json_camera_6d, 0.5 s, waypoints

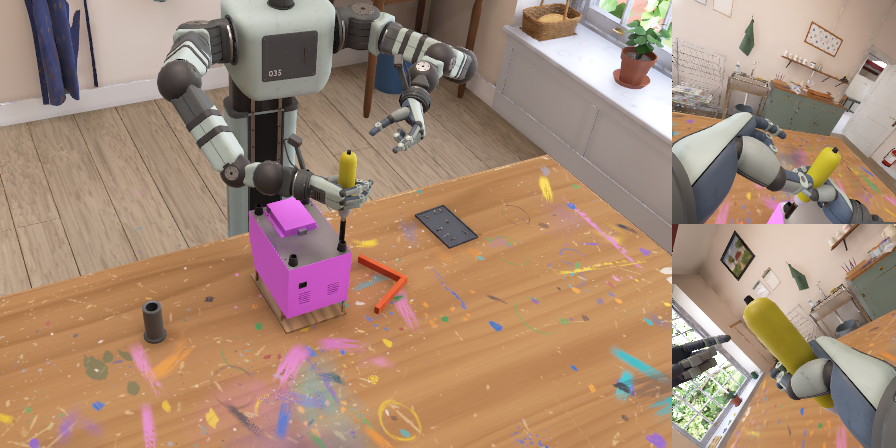R 63 -80 1513, 94 -20 29, 35 61 -71, 0, tips 11 43 99, 18 41 104, 3 37 103, -9 38 100. L 100 -167 1489, -79 57 -24, -58 -54 61, 40, tips 13 -3 105, 13 -75 105, 6 -37 62, -9 -34 55. Base. Camera 1218, 7 -77 -63
{"right": {"position": [0.063, -0.080, 1.513], "rotation": [0.034, -0.766, -0.642, 0.349, 0.611, -0.711], "gripper": 0.000, "thumb": [0.011, 0.043, 0.099], "index": [0.018, 0.041, 0.104], "middle": [0.003, 0.037, 0.103], "ring": [-0.009, 0.038, 0.100]}, "left": {"position": [0.100, -0.167, 1.489], "rotation": [-0.215, -0.621, -0.754, -0.579, -0.541, 0.610], "gripper": 0.040, "thumb": [0.013, -0.003, 0.105], "index": [0.013, -0.075, 0.105], "middle": [0.006, -0.037, 0.062], "ring": [-0.009, -0.034, 0.055]}, "base": [0.000, 0.000, 0.000]}

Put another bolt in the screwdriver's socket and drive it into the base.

{"right": {"position": [0.063, -0.076, 1.516], "rotation": [0.040, -0.767, -0.641, 0.349, 0.612, -0.710], "gripper": 0.000, "thumb": [0.018, 0.065, 0.085], "index": [0.016, 0.021, 0.094], "middle": [0.005, 0.032, 0.100], "ring": [-0.009, 0.038, 0.100]}, "left": {"position": [0.075, -0.148, 1.481], "rotation": [-0.215, -0.621, -0.754, -0.580, -0.539, 0.610], "gripper": 0.035, "thumb": [0.013, -0.006, 0.105], "index": [0.013, -0.073, 0.105], "middle": [0.006, -0.037, 0.062], "ring": [-0.009, -0.034, 0.055]}, "base": [0.000, 0.000, 0.000]}
